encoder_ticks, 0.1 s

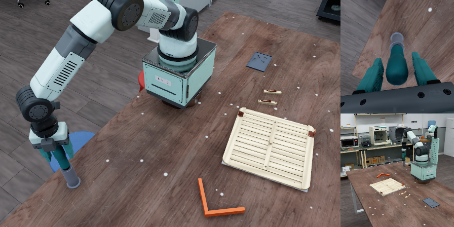R joints 86 52 -20 81 21 51 -65, -78 -600 177, 0 0 -100, 73 69 0, 56. Camera 485 -837 903, -37 57 -73, 84 54 0
3023,2640,1818,2966,2288,2625,1305,56

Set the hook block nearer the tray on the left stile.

3010,2596,1807,2964,2273,2670,1321,56
